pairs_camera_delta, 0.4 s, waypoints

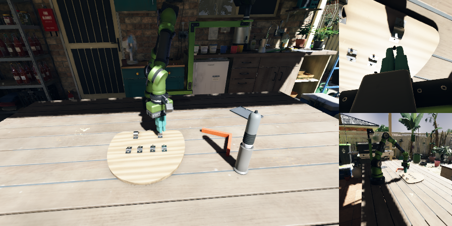R -35 64 648, 3 89 46, 82 -28 50, 6. Camera 422, -2 -88 -47

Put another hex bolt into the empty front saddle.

position x=-6 y=+8 z=+0 rotation rx=+3.9 ry=+25.6 rz=+14.7 grip=-3
